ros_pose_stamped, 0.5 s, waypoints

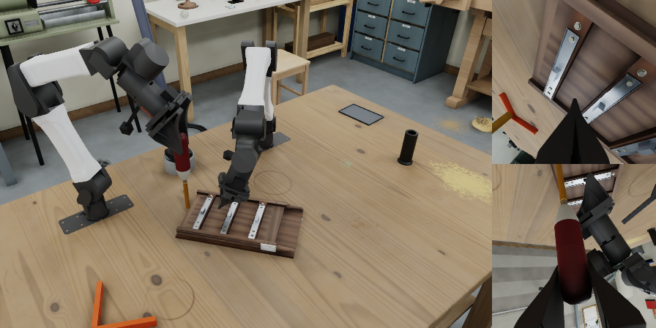R 291 -123 275, 54 46 -71, -65 76 -1, 35. L 298 -35 59, 0 -53 -85, 53 72 -45, 0. Camera 1027 -464 782, -67 47 -58, 59 81 -2
right_pose: {position: {x: 0.2910, y: -0.1233, z: 0.2751}, orientation: {x: -0.323, y: 0.866, z: 0.130, w: 0.360}}
right_gripper: {position: 0.0348}
left_pose: {position: {x: 0.2980, y: -0.0351, z: 0.0586}, orientation: {x: 0.267, y: 0.924, z: -0.264, w: 0.074}}
left_gripper: {position: 0.0000}

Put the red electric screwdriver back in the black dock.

right_pose: {position: {x: 0.2905, y: -0.1234, z: 0.2764}, orientation: {x: -0.325, y: 0.865, z: 0.131, w: 0.360}}
right_gripper: {position: 0.0299}
left_pose: {position: {x: 0.2835, y: 0.0489, z: 0.0717}, orientation: {x: 0.413, y: 0.882, z: -0.097, w: 0.205}}
